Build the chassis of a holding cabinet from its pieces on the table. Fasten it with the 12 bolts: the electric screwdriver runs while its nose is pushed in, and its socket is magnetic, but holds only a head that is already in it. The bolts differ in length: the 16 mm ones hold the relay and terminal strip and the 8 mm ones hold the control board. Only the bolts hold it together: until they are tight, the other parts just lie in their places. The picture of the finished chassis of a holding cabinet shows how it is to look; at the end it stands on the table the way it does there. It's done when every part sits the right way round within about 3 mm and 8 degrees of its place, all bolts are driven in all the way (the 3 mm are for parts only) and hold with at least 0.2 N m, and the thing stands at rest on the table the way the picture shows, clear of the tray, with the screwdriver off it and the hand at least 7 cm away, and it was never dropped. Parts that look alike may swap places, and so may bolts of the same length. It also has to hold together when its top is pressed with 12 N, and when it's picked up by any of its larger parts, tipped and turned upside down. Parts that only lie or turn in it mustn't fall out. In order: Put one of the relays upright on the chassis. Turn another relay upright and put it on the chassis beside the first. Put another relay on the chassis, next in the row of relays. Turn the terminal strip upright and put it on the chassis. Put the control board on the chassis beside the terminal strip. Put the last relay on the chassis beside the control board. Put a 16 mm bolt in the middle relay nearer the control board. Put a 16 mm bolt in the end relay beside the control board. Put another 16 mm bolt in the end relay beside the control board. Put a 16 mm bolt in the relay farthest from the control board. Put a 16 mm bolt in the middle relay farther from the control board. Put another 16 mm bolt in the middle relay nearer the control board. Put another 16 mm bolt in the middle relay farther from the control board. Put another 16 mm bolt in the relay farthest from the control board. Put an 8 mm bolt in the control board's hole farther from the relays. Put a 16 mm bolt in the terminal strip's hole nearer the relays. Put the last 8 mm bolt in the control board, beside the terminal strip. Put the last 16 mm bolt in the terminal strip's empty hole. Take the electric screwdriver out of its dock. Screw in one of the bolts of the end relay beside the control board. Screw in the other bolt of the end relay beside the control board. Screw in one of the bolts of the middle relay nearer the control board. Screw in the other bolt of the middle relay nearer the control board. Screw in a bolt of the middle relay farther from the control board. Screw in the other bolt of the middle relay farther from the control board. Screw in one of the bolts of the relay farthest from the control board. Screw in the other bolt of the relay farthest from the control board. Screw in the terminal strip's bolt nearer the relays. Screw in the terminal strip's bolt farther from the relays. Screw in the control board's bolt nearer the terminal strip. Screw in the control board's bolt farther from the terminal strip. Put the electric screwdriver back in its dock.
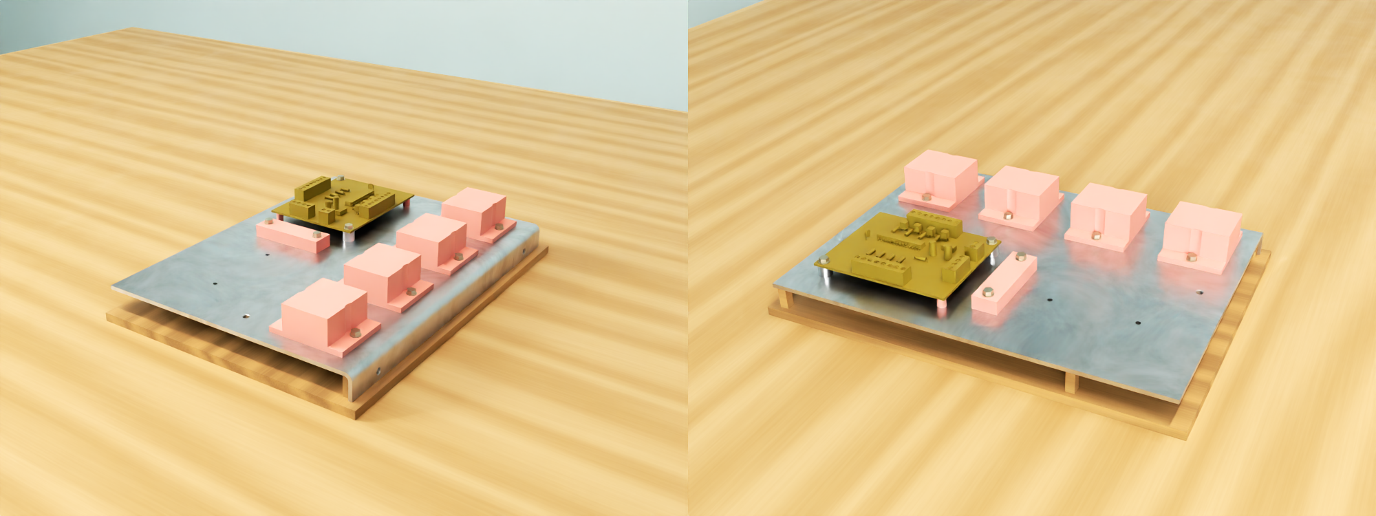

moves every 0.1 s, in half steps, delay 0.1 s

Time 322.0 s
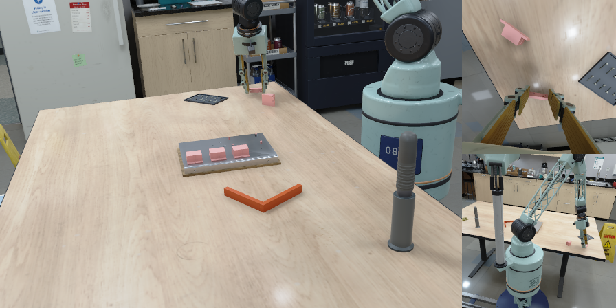C522 R516629735507594533401501517053e550438684

R500506500500500500500
hold
R500500500
hold
hold
hold
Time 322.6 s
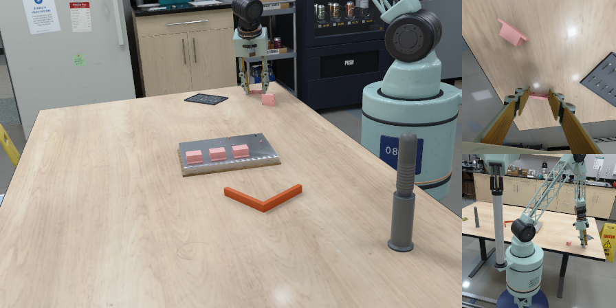C522 R516630735507594533401501517053e548440684

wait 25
R500500500500500500515
R500500500500500500513
hold
hold
R500496500
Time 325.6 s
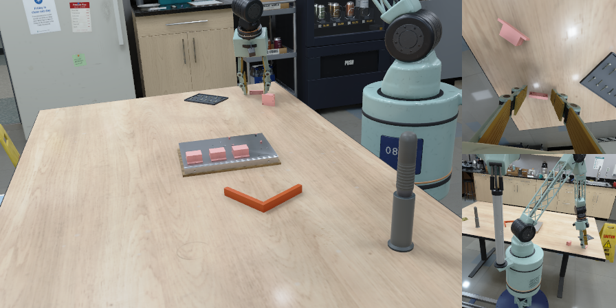C522 R516630735507594533401501517066e548440684

R500488500
R498480499500496500500
R493474500498488499500
R490468501497478498500
R485464502497468498500
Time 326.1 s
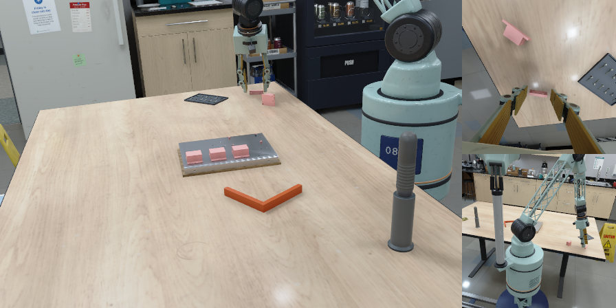C522 R516626735506594533401501513066e551437683

R483462501497464498500
R483460501495462497500
R483460501495462497504
R482462503495460497500
R482464503496460495500
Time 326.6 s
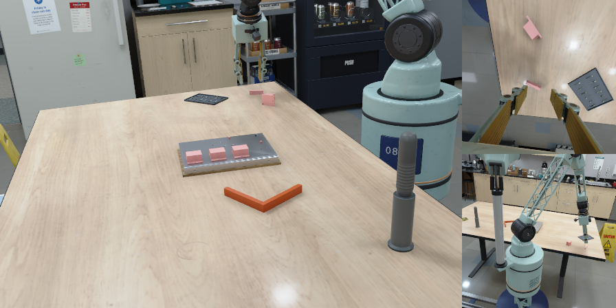C522 R511616735498595531402504482070e560431679

R483466504498460496497
R485468502498462496500
R489474502498462496500
R489478502498460496500
R492482505497460498500
